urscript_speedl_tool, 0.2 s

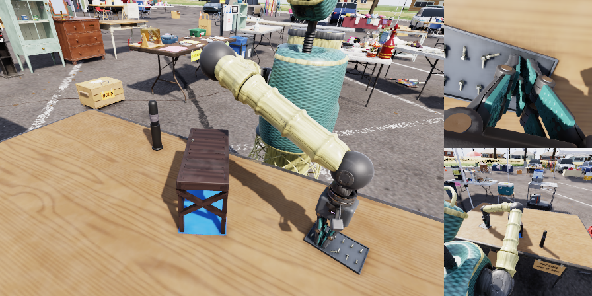R 308 544 435, 1 100 1, -76 0 65, 8. Base. Camera 564, 3 53 85, 100 -5 0

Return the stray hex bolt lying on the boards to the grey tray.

speedl(in_tool([0.000, 0.000, 0.000, 0.00, 0.00, 0.00]), a=5)
rq_move(235)
set_base([0.000, 0.000, 0.00])
